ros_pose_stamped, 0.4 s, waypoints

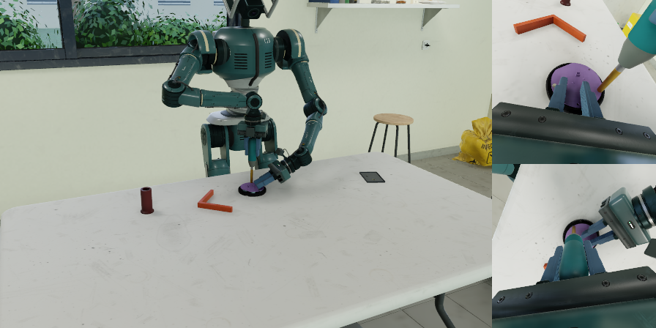R 369 -118 908, 0 0 -100, 63 78 0, 33. L 419 -113 793, -14 -87 -47, -99 16 0, 23. Base. Camera 1942 -876 1491, -85 40 -34, 42 91 1
right_pose: {position: {x: 0.3693, y: -0.1184, z: 0.9082}, orientation: {x: 0.333, y: 0.943, z: -0.002, w: 0.002}}
right_gripper: {position: 0.0331}
left_pose: {position: {x: 0.4194, y: -0.1128, z: 0.7929}, orientation: {x: 0.555, y: -0.654, z: 0.334, w: 0.391}}
left_gripper: {position: 0.0235}
base: {forward: 0.0000, left: 0.0000, turn_left: 0.000}

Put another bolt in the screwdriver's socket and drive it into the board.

right_pose: {position: {x: 0.3692, y: -0.1188, z: 0.9252}, orientation: {x: 0.334, y: 0.943, z: 0.000, w: 0.001}}
right_gripper: {position: 0.0153}
left_pose: {position: {x: 0.4180, y: -0.1100, z: 0.7891}, orientation: {x: 0.558, y: -0.657, z: 0.329, w: 0.385}}
base: {forward: 0.0000, left: -0.0002, turn_left: 0.000}
